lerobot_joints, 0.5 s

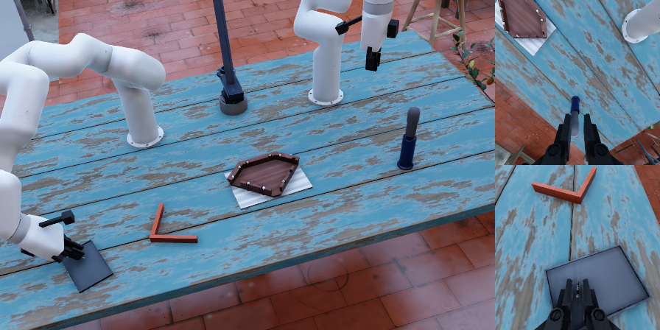R joints -40 44 1 86 28 77 -143, 530 -576 43, -1 61 -79, 100 2 0, 13. L joints 53 -40 -37 125 -23 88 73, 390 328 338, 1 0 -100, -76 65 0, 17. Camera 1536 -289 1113, -73 15 -67, 27 96 -7
{"right_j1.pos": -39.9, "right_j2.pos": 44.4, "right_j3.pos": 0.9, "right_j4.pos": 86.3, "right_j5.pos": 27.9, "right_j6.pos": 77.4, "right_j7.pos": -143.2, "right_grip.pos": 15, "left_j1.pos": 53.4, "left_j2.pos": -39.6, "left_j3.pos": -36.6, "left_j4.pos": 125.0, "left_j5.pos": -22.6, "left_j6.pos": 88.5, "left_j7.pos": 73.3, "left_grip.pos": 20}

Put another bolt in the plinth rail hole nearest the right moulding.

{"right_j1.pos": -48.1, "right_j2.pos": 60.1, "right_j3.pos": 5.3, "right_j4.pos": 66.4, "right_j5.pos": 32.9, "right_j6.pos": 97.2, "right_j7.pos": -143.1, "right_grip.pos": 15, "left_j1.pos": 53.4, "left_j2.pos": -39.6, "left_j3.pos": -36.6, "left_j4.pos": 124.9, "left_j5.pos": -22.6, "left_j6.pos": 88.5, "left_j7.pos": 73.3, "left_grip.pos": 19}
